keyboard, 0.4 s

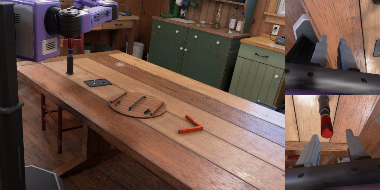R -389 361 1748, -24 97 3, -41 -7 -91, 52. L -500 451 1624, 0 100 0, 95 0 30, 24. Base. Camera 639, 5 38 92, 99 -12 0

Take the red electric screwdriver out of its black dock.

R> a9 w11 i2 q24 l8
